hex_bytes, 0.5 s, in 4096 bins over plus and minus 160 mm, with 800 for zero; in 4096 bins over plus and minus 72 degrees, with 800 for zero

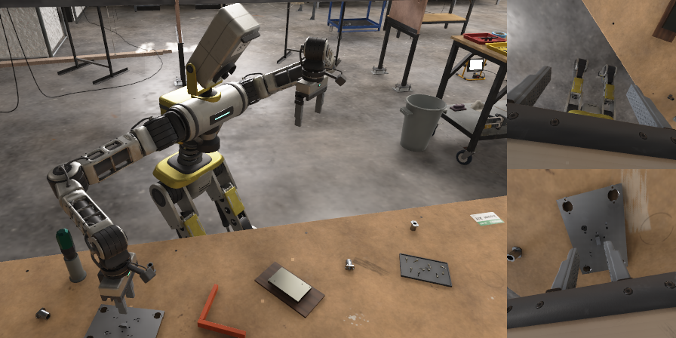R -301 816 592, 1 100 0, -10 0 -100, 36. L 185 526 1070, 0 100 0, -62 0 -79, 110. Base. Camera 925, 1 57 82, 100 -2 0

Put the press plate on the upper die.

72988F8A07FC7FD7FFAAF800800800800800800000800800800
